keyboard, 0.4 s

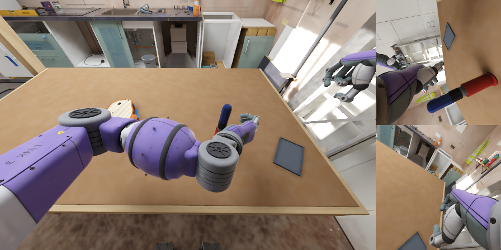R 401 218 302, 0 100 0, 17 0 98, 25, tips 17 19 107, 16 74 108, 6 43 74, -10 41 66. L 135 314 275, -9 38 92, -100 -5 -8, 0, tips 64 -96 80, 23 -81 105, 5 -84 111, -14 -79 106. Base. Head 0 50. Camera 1249, 0 77 64, 100 0 0

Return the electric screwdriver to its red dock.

esc
